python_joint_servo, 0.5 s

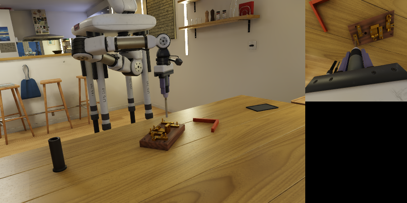R joints 70 108 -76 130 -67 89 32, 586 -3 197, 0 0 -100, 50 -86 0, 31. Torso joints 575. Base. Camera 1426 -564 399, -84 49 -24, 52 85 -7
arm.servo_j([1.214, 1.883, -1.323, 2.268, -1.174, 1.557, 0.562])
arm.gripper.move(0.031)
torso.move(0.575)
base.move(0.000, 0.000, 0.000)

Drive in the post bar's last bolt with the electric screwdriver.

arm.servo_j([1.252, 1.875, -1.312, 2.306, -1.172, 1.556, 0.563])
arm.gripper.move(0.000)
